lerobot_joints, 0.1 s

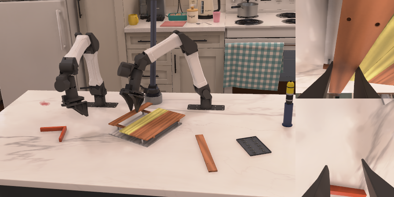R joints -5 8 104 60 81 42, 370 -274 849, 15 14 -98, 71 67 20, 50. L joints 62 17 97 42 110 31, 286 -43 838, 48 -17 -86, 43 90 6, 34. Camera 2036 417 1634, -90 -20 -38, -19 98 -6
{"right_j1.pos": -5.3, "right_j2.pos": 8.1, "right_j3.pos": 104.1, "right_j4.pos": 60.0, "right_j5.pos": 81.4, "right_j6.pos": 41.9, "right_grip.pos": 67, "left_j1.pos": 61.8, "left_j2.pos": 16.7, "left_j3.pos": 97.1, "left_j4.pos": 42.1, "left_j5.pos": 110.2, "left_j6.pos": 31.0, "left_grip.pos": 46}

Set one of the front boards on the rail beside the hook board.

{"right_j1.pos": -4.7, "right_j2.pos": 7.0, "right_j3.pos": 104.1, "right_j4.pos": 65.1, "right_j5.pos": 85.9, "right_j6.pos": 38.9, "right_grip.pos": 66, "left_j1.pos": 63.9, "left_j2.pos": 16.8, "left_j3.pos": 98.8, "left_j4.pos": 43.7, "left_j5.pos": 114.0, "left_j6.pos": 30.3, "left_grip.pos": 39}
